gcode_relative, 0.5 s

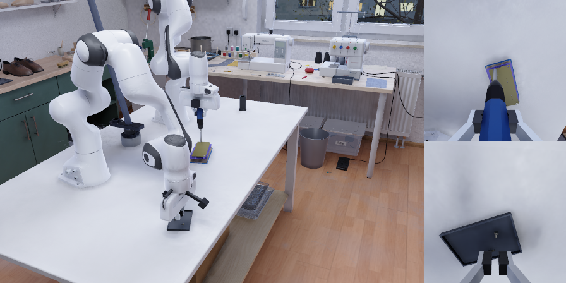R 567 -499 805, -1 0 -100, 5 -100 0, 8. L 359 78 943, 0 -1 -100, 100 0 0, 28. Camera 1158 -1452 1587, -40 82 -42, 90 42 -2

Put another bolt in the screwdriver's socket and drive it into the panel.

T1 G91 G1 X0.0 Y0.0 Z0.0 A0.0 B0.0 C0.0 S9.1
T2 G91 G1 X0.0 Y0.0 Z0.0 A0.0 B0.0 C0.0 S0.0
